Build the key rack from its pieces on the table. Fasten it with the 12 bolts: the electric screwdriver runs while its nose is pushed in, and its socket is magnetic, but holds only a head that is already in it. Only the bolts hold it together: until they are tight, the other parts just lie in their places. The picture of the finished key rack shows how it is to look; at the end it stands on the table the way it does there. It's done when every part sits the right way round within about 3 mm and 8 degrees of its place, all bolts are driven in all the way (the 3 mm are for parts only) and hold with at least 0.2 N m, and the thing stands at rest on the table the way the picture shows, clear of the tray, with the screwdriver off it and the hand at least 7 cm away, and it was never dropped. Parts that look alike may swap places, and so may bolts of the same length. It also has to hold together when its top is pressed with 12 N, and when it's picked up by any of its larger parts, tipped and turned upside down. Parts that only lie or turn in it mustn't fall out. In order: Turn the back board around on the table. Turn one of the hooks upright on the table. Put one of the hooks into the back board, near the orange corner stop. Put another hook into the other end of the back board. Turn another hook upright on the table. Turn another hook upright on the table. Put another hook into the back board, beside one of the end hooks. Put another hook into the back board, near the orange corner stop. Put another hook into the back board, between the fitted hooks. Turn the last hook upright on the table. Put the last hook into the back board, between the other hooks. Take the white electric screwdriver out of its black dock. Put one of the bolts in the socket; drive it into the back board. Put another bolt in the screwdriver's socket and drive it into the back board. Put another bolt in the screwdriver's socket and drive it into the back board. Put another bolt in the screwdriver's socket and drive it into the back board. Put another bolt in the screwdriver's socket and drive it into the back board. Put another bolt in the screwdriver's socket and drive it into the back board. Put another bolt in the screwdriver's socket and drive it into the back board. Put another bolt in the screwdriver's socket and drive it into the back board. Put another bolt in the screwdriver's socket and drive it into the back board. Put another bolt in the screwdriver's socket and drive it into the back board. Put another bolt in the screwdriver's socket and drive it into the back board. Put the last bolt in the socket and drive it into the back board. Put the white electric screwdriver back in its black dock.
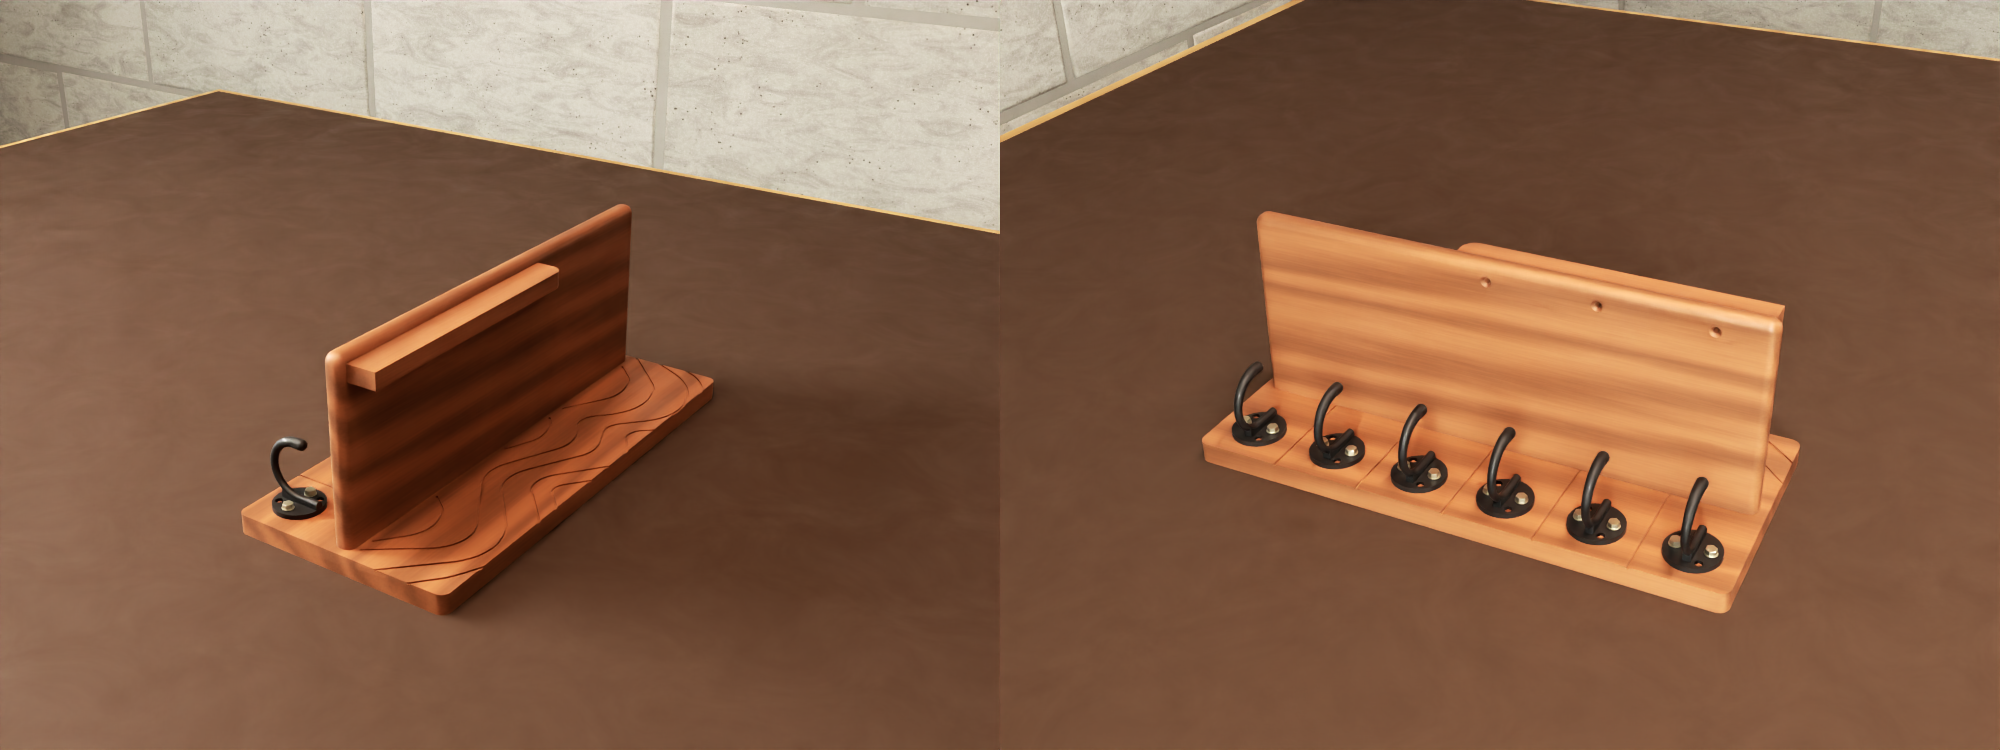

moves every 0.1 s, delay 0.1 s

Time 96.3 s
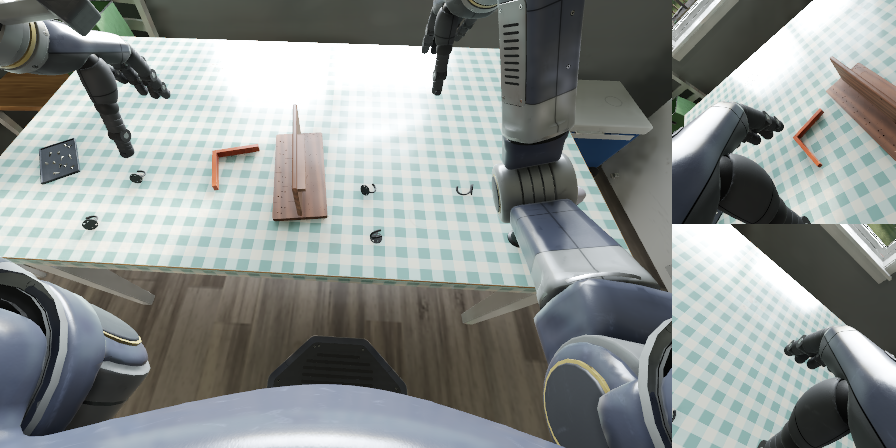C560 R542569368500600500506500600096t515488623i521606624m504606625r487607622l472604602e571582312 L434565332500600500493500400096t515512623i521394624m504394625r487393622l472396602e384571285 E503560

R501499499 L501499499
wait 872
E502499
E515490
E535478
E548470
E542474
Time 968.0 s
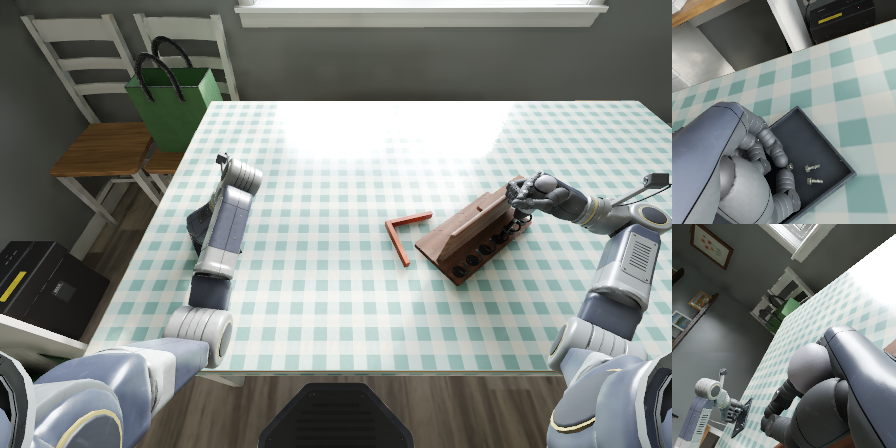C553 R589603348402499480480501598000t516521624i521527614m507542575r490538574l478537573e595613273 L420649357492598516593501538000t518462606i519445608m506456574r490460566l479461559e442622284 E500553

Lt500503500i500501500
Lt500499499i500503498m500500498r500500498l500500499
Lm500500497r500500497l500500497
Lm500500497
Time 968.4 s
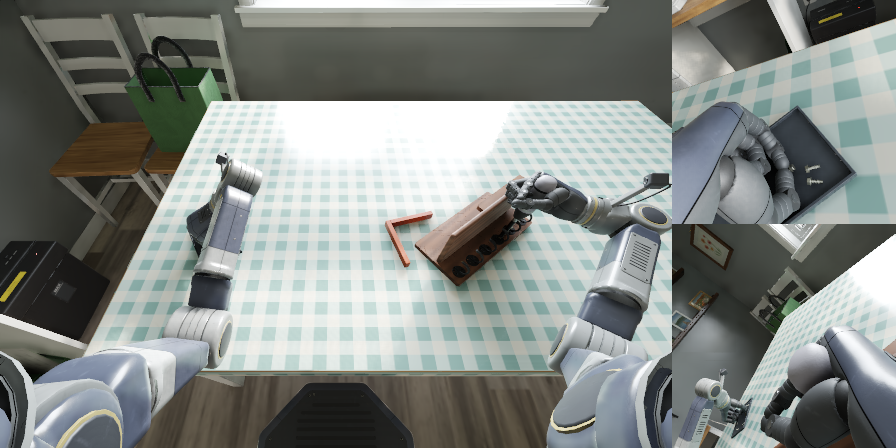C553 R589603348402499480480501598000t516521624i521527614m507542575r490538574l478537573e596613273 L420650357492598516593502538000t518462605i519448607m507456573r490460565l479461559e442622284 E500553

Lm500500497r500500497l500500497
Lt500498500m500500497r500500497
Lm500500497l500499498
L499499498m500500497r499499498
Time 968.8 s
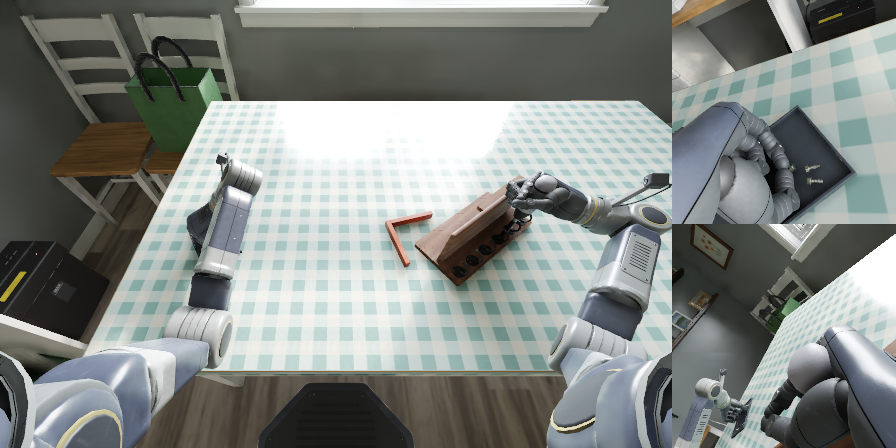C553 R589603348402499480480501598000t516521624i521527614m507542575r490538574l478537573e596613273 L420650357492598516593502538000t518462605i519449607m507456569r491460561l479461555e442622284 E500553

L499496498l500499499
L499493499r500499498
L499490499t500498499r500499499
L499489499
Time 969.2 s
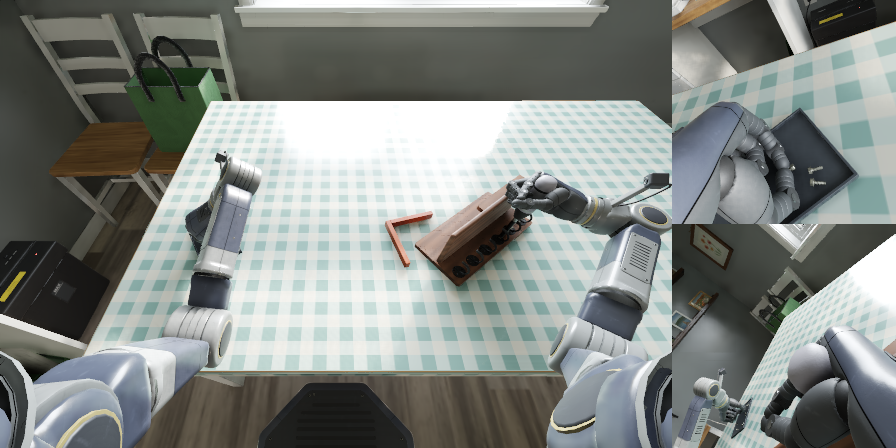C553 R589603348402499480480501598000t516521624i521527614m507542575r490538574l478537573e596612273 L420648356492598516593502538000t518462606i519448607m507456567r490459559l478459554e442622284 E500553

L499489499
L499492499
hold
hold
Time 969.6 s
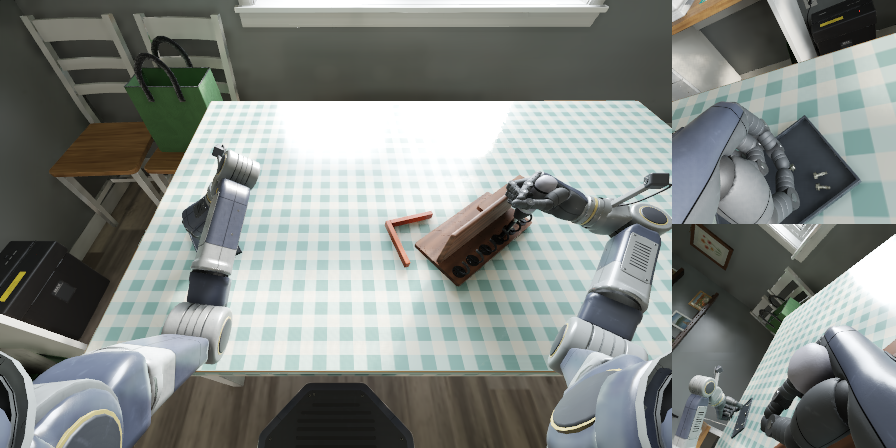C553 R589603348402499480480501598000t516521624i521527614m507542575r490538574l478537573e596613273 L420644356492598516593502538000t518462606i519448607m507456567r490458559l478459554e442621285 E500553

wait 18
R499496499 L500498499
R499490499 L500493499
R500482499 L503488497501503499500
R501476497 L512486494505508498500
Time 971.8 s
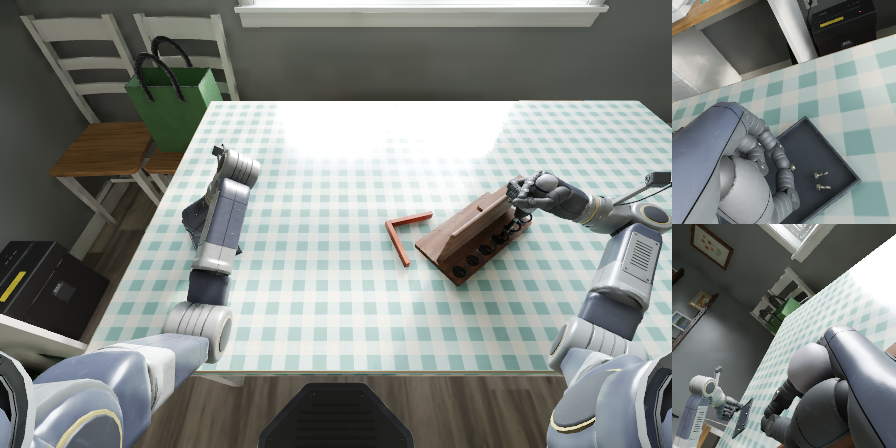C553 R589602348402499480480501598000t516521624i521527614m507542575r490538574l478537573e596612273 L421643356492598516593502538000t518462606i519448607m507456567r490458559l478459554e442621286 E500553

R502473494500501499500 L522486490508513497500
R499474489497504498500e502504489 L531487487510519495500
R493477486493508499500 L536488486511522494500
R481478492489512500500 L538489485512523493500
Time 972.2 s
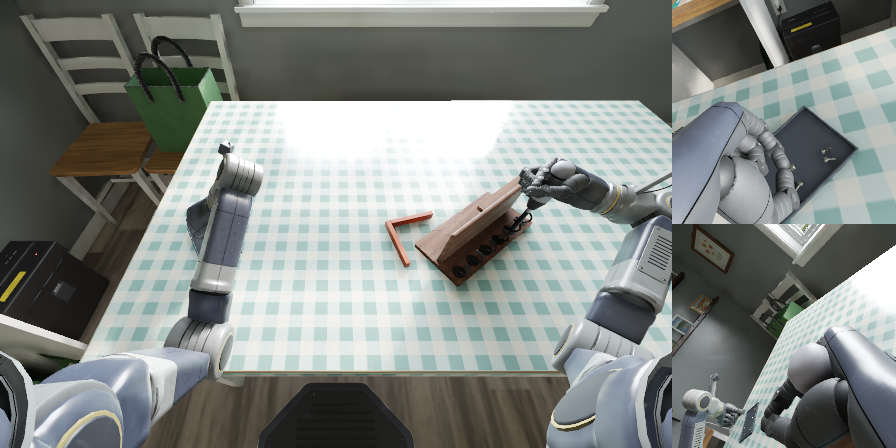C553 R590591346402499483483503598000t516521624i521527614m507542575r490538574l478537573e597612271 L430637353501596527598494519000t518462606i519448607m507456567r490458559l478459554e443625278 E500553

R471478501486516500500 L539489486511524491500
R466480508484517501500 L539490486510524490500
R466484512485517502500 L539490486509524489500
R466487514485517503500 L540490487508523488500
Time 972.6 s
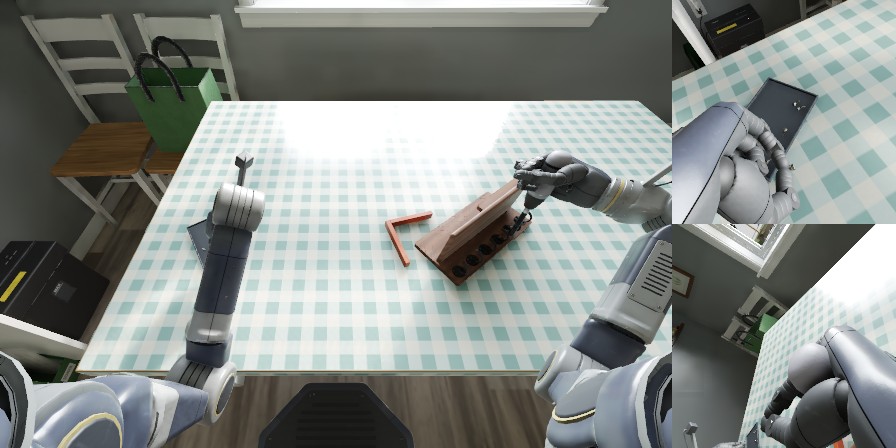C553 R579583347400497505504523597000t516521624i521527614m507542575r490538574l478537573e590620264 L448632348524589538597482482000t518462606i519448607m507456567r490458559l478459554e445631265 E500553

R467489514486517504500 L540489488507523487500
R468492513487516505500 L541490487506524487500
R470494511487516506500 L542491486505524487500
R471495510487515506500 L543492487504524486500
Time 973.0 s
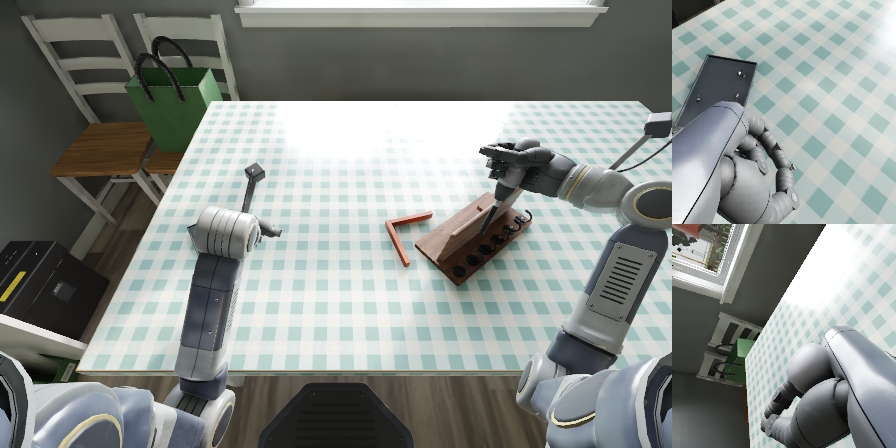C553 R565579354405494530525544586000t516521624i521527614m507542575r490538574l478537573e584624262 L468627342553578533579469447000t518462606i519448607m507456567r490458559l478459554e445632256 E500553

R472495509488515507500e495501503 L542493488503523485500
R472497509489515507500 L541492491501523485500
R471500508489514507500 L542491492500523486500
R470502508490514508500 L543490493499522486500
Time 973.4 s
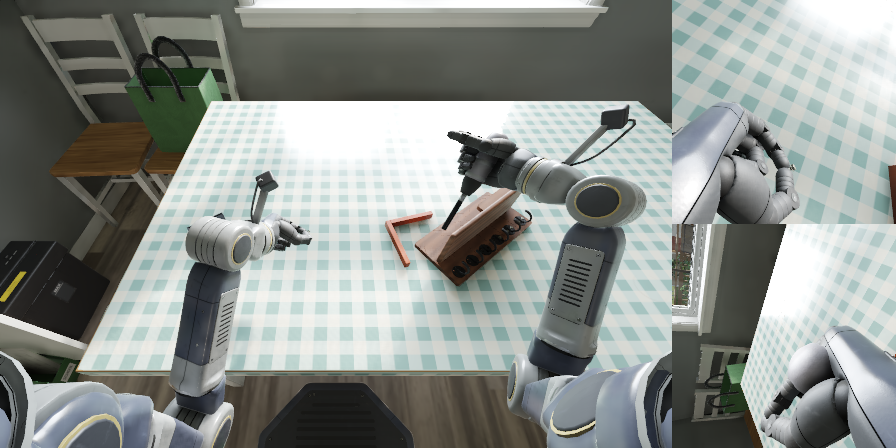C553 R553577360415492552537561570000t516521624i521527614m507542575r490538574l478537573e580625263 L488623336576563513548458423000t518462606i519449607m507456567r490458559l478459554e446633253 E500553

R470503508491513508500 L542489493498521487500
R468504508492511507500 L537487496498517490500
R468505509494510506500 L530486500498512493500
R471506511496507504500 L520488504
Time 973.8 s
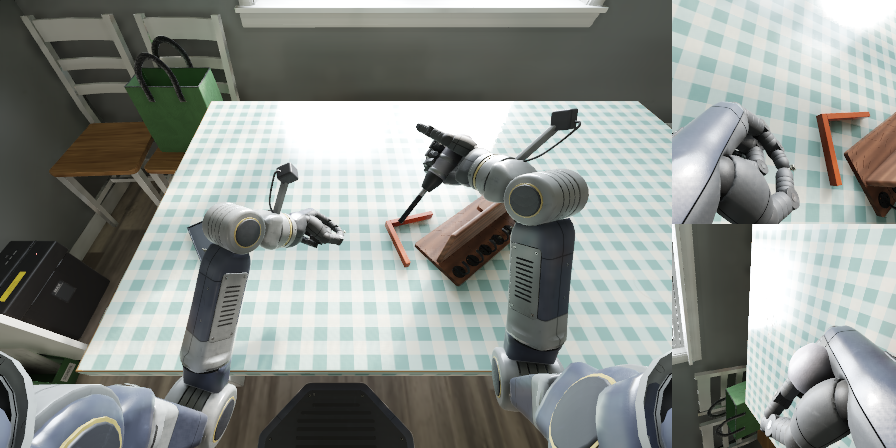C553 R541579365427490568541574554000t516521624i521527614m507542575r490538574l478537573e575626268 L506617332586549487515451414000t518462606i519449607m507456567r490458559l478459554e446632260 E500553

R476507510497504502500e496497512 L511490505
R482507502
R488507495 L501498500
R494504494499500500500
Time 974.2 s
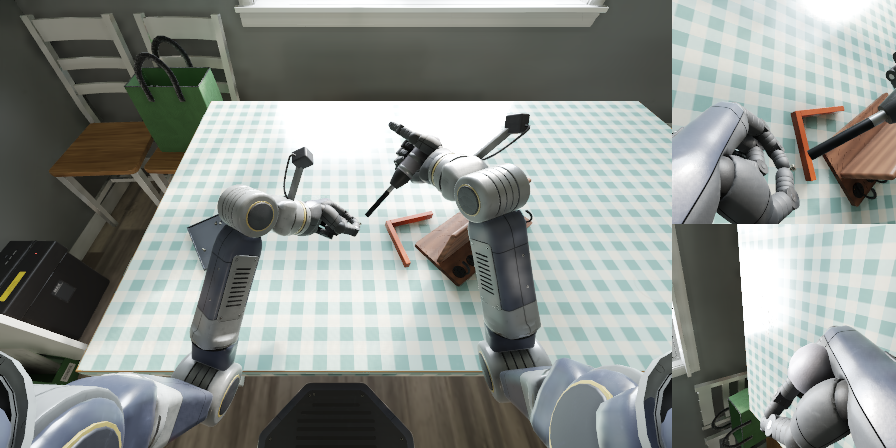C553 R530582368433490574541577548000t516521624i521527614m507542575r490538574l478537573e572625271 L512613334587546482509450414000t518461606i519449607m507456567r490458559l478459554e447630267 E500553

L499499499
R500499499499500500500
R500499499
hold
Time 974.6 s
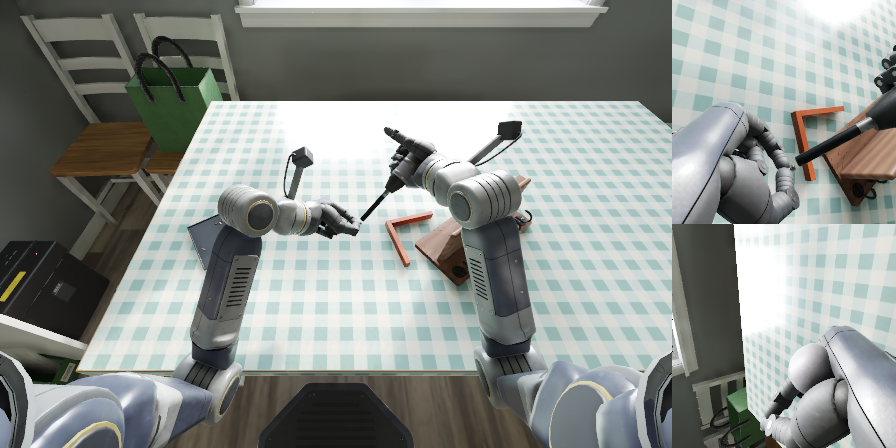C553 R529584367433490574541578548000t516521624i521527614m507542575r490538574l478537573e571626270 L512613334587546483509450414000t518461606i519449607m507456567r490458559l478459554e447630267 E500553

R500498499499500500500 Li500502499
hold
hold
Ri503485487
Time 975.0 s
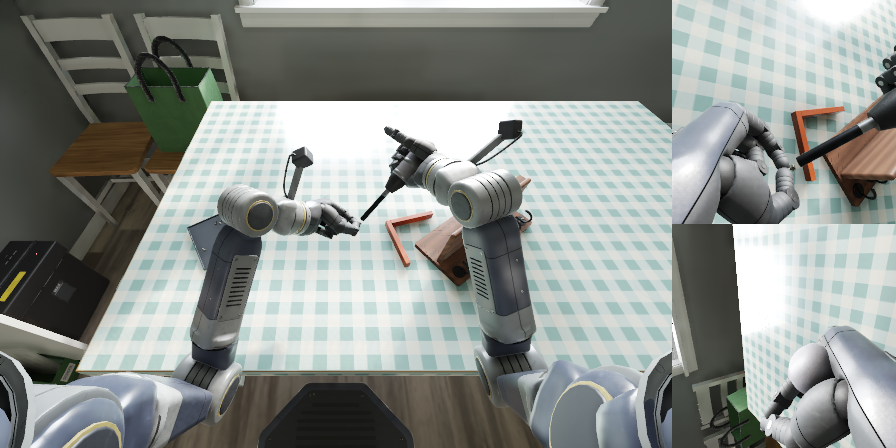C553 R529584367433490574540578547000t516521624i521527614m507542575r490538574l478537573e571626270 L512613334587546483509450414000t518461606i519449607m507456567r490458559l478459554e447630267 E500553

hold
hold
Rt509526493i504484485
hold
hold
Ri503485486
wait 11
R499499498 Lt500497499
R498500497
R498501496
hold
R499500498
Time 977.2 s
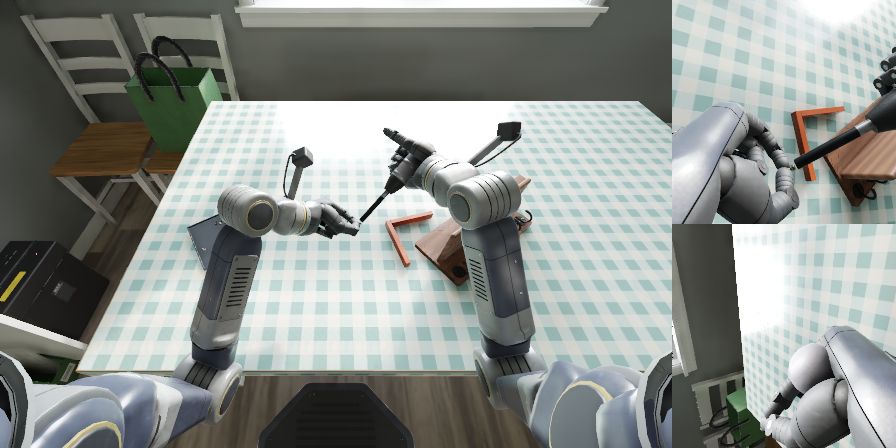C553 R528584367433490574540578547000t515521624i521527614m507542575r490538574l478537573e571627270 L512613334587546483509450414000t518461606i519449607m507456567r490458559l478459554e447630267 E500553

R499500498
hold
R499499499
hold
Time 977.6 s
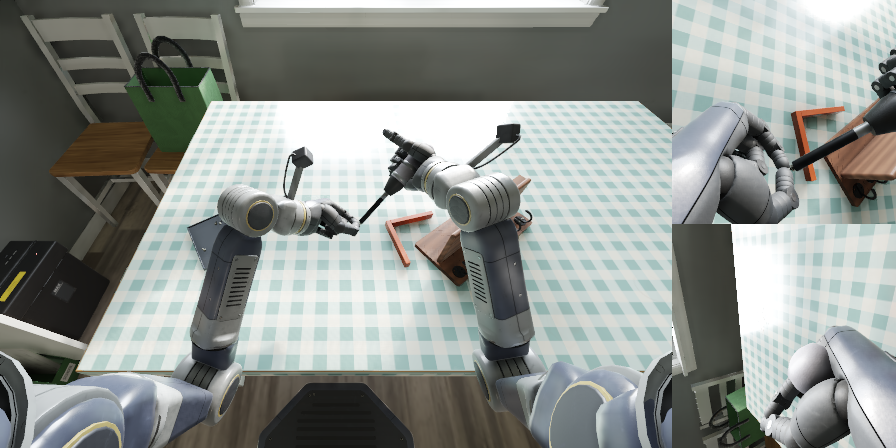C553 R528584366433490574540578547000t515521624i521527614m507542575r490538574l478537573e570627269 L512613334587546483509450414000t518461606i519449607m507456567r490458559l478459554e447630267 E500553

R499499499
hold
R499499498
R500499498
hold
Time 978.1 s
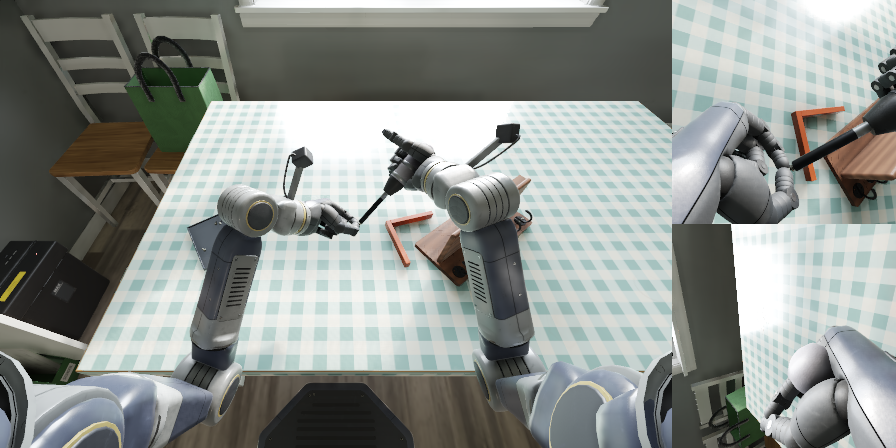C553 R528584366433490574540578547000t515521624i521527614m507542575r490538574l478537573e570627269 L512613334587546483509450414000t518461606i519448607m507456567r490458559l478459554e447630267 E500553

R500500499
hold
R499500499
hold
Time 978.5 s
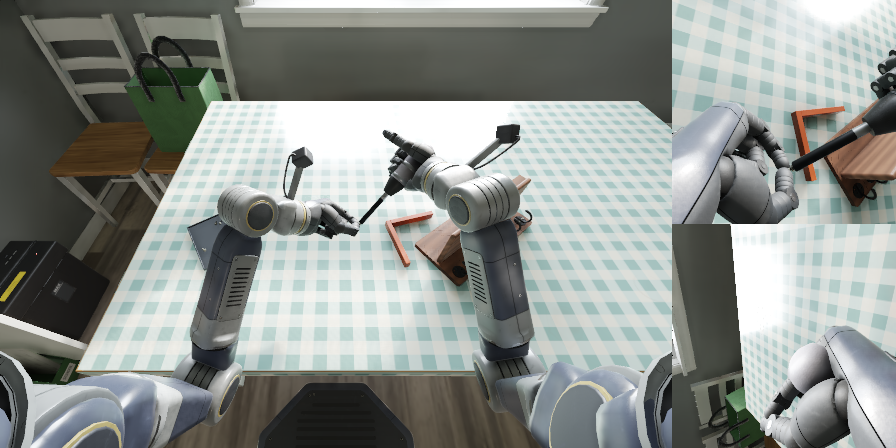C553 R528585366433490574540578547000t515521624i521527614m507542575r490538574l478537573e570627269 L512613334587546483509450414000t517461606i519448608m507456567r490458559l478459554e447630267 E500553

R498499498
R499499497
hold
R499500498
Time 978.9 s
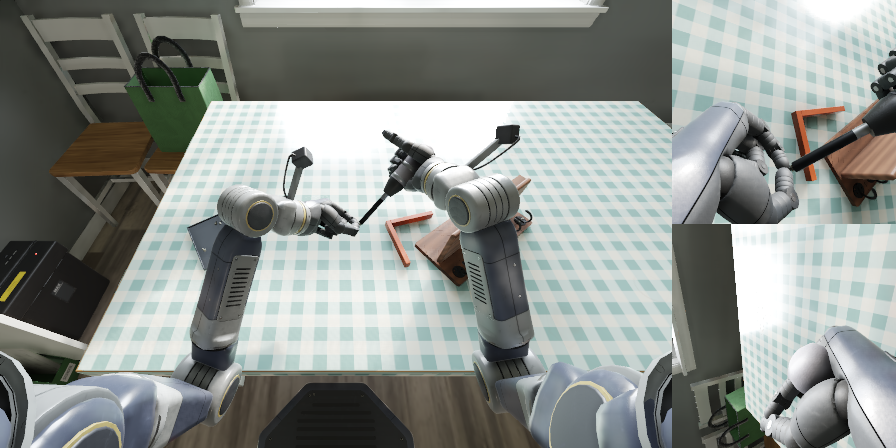C553 R528585366433490574541578548000t515521624i521527614m507542575r490538574l478537573e570627269 L512613334587546483509450414000t517461606i519448608m507456567r490458559l478459554e447630267 E500553

R498500499
hold
hold
R500498499
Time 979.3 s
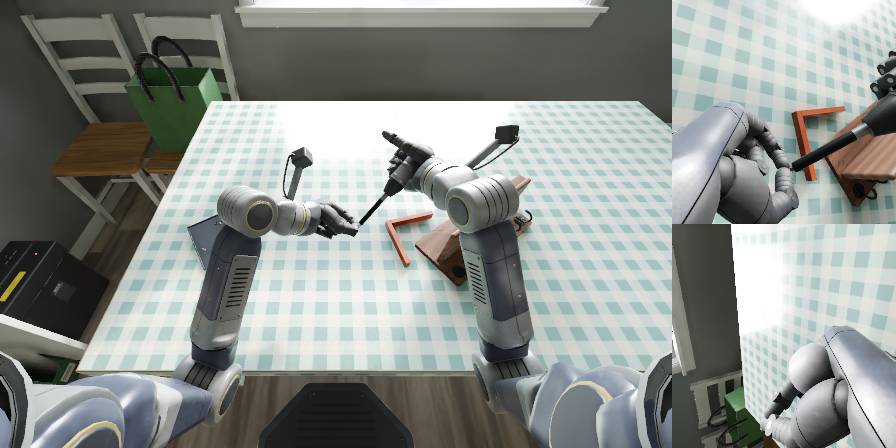C553 R528585366433490573541578548000t515521624i521527614m507542575r490538574l478537573e570627269 L512613334587546483510450414000t517461606i519448608m507456567r490458559l478459554e447630267 E500553

R501498500
R502497500
R502497500
R501497500
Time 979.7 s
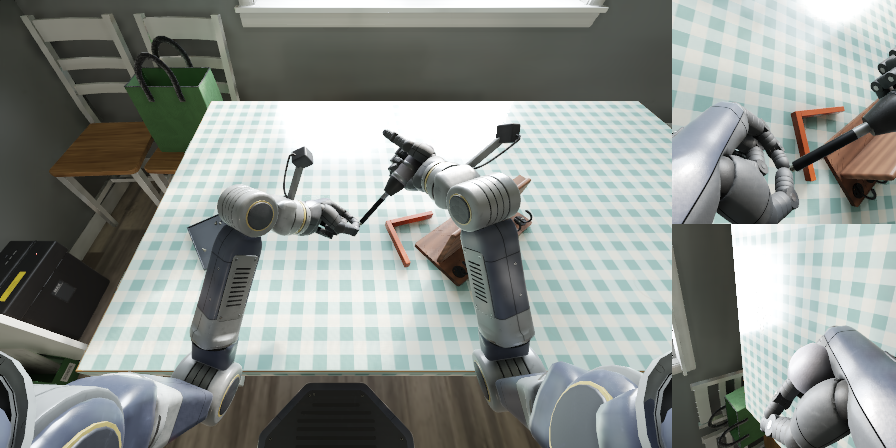C553 R528585367433490573540578547000t515521624i521527614m507542575r490538574l478537573e570627269 L512613334587546483509450414000t517461606i519448608m507456567r490458559l478459554e447630267 E500553

hold
hold
hold
hold
hold
hold
hold
Rt509527492
hold
hold
hold
hold
hold
Ri503486487
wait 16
Li500502499
hold
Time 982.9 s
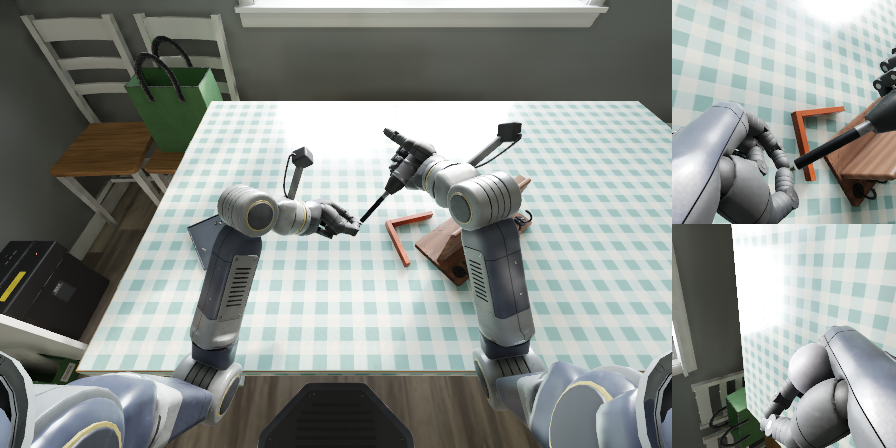C553 R529584367433490574540578547000t515521624i521527614m507542575r490538574l478537573e570627269 L512613334587546483509450414000t517461606i519448608m507456567r490458559l478459554e447630267 E500553

hold
Lt501497498i501503499
hold
hold
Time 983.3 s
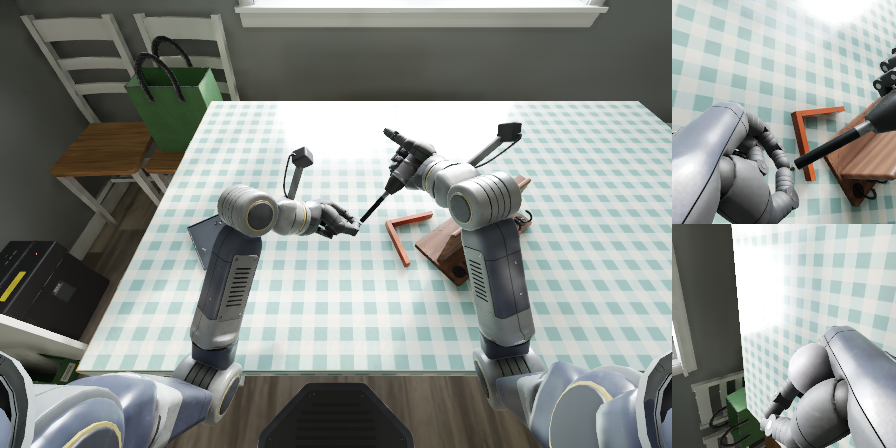C553 R529584367433490574540578547000t515521624i521527614m507542575r490538574l478537573e570627269 L512613334587546483509450414000t518461606i519448608m507456567r490458559l478459554e447630267 E500553

hold
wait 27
R500499499499500499500
R500500499497502498500
R501502499496504497500
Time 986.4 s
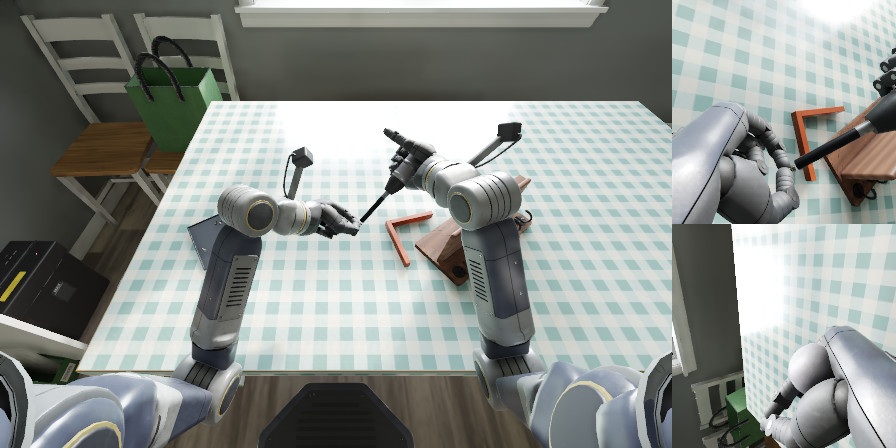C553 R529584367433490574540578547000t515521624i521527614m507542575r490538574l478537573e570627270 L512613334587546483509450414000t518461606i520449608m507456567r490458559l478459554e447630267 E500553

R501502499495504497500
R501501499496503497500
R500500499
hold
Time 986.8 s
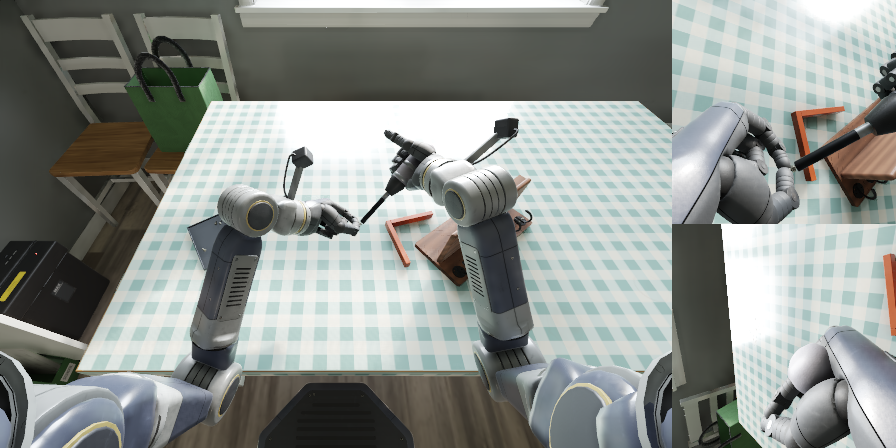C553 R530586367437496577546579541000t515521624i521527614m507542575r490538574l478537573e571625273 L512613334587546483509450414000t518461606i520449608m507456567r490458559l478459554e447630267 E500553

R499499499499500500500
R499499499
R499500499
hold
R498499499
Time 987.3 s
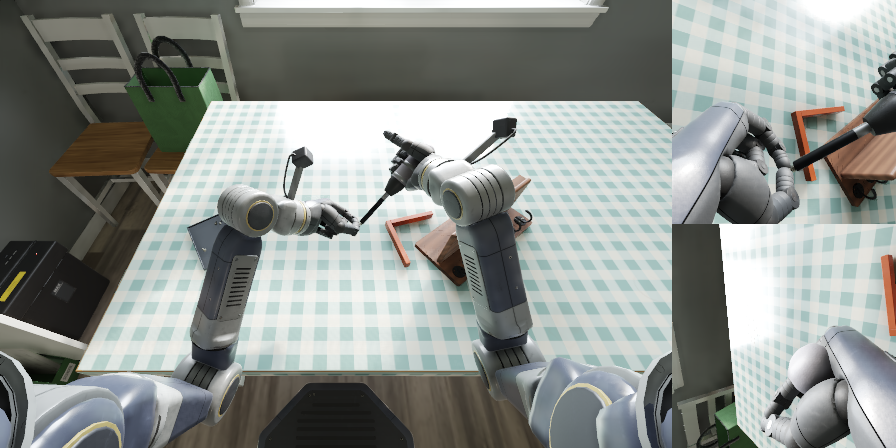C553 R529586367437498578547579540000t515521624i521527614m507542575r490538574l478537573e571625273 L512613334587546483509450414000t518461606i520449608m507456567r490458559l478459554e447630267 E500553

R499498498
Lt501497499
hold
R500499498 Li500503498
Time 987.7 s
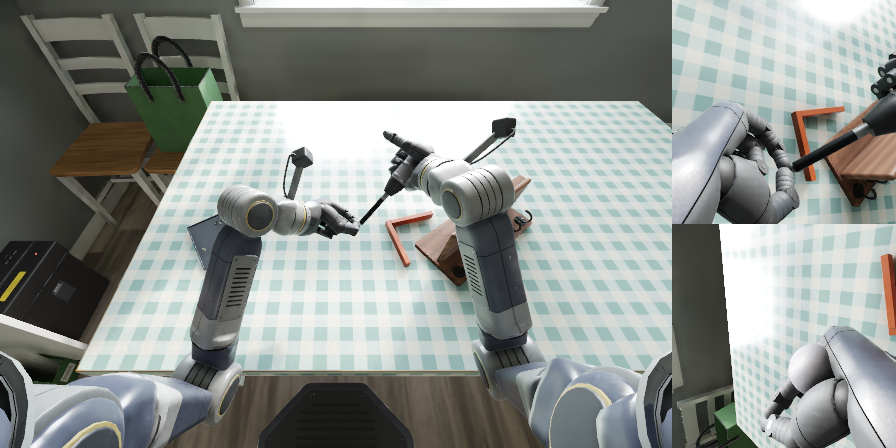C553 R529586367437498578546579540000t515521624i521527614m507542575r490538574l478537573e571625273 L512613334587546483509450414000t518461606i520449608m507456567r490458559l478459554e447630267 E500553

R500500498
R499500499
R498500499
hold
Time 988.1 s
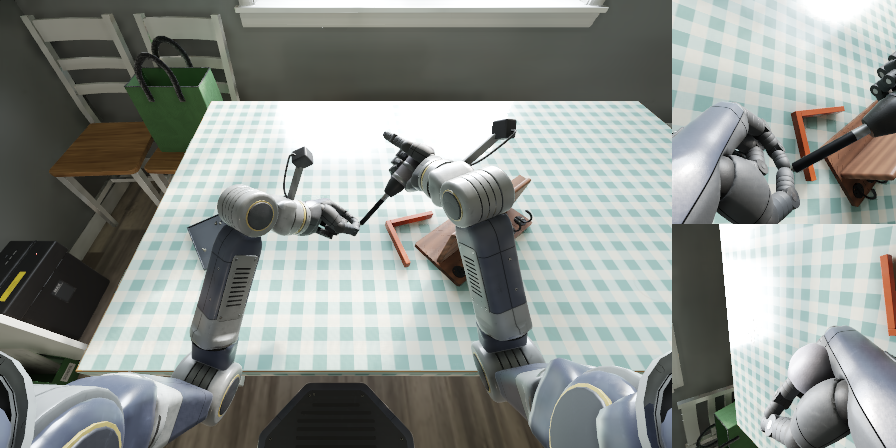C553 R529586367437497578546579540000t515521624i521527614m507542575r490538574l478537573e570626272 L512613334587546483509450414000t518461606i519449608m507456567r490458559l478459554e447630267 E500553

R499499498
hold
R499498498501499501500
R498497497504496503500
